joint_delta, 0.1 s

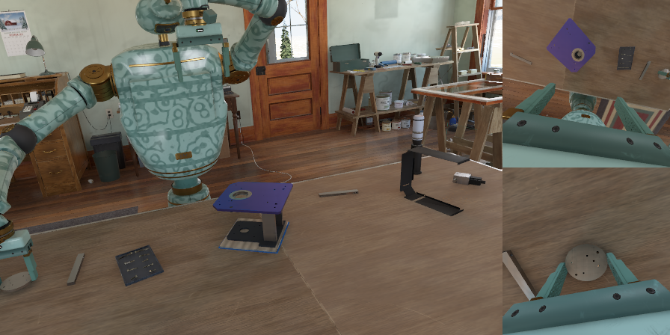R joints 57 53 -63 60 98 -88 31, 511 -482 21, 0 0 -100, -3 -100 0, 73. L joints 133 19 -98 84 164 -121 106, 462 70 462, 0 0 -100, 0 -100 0, 110. Torso joints 325. Base. Camera 1408 -58 537, -91 22 -34, 27 96 -9

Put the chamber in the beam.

R501503500505502497503490 B500500500
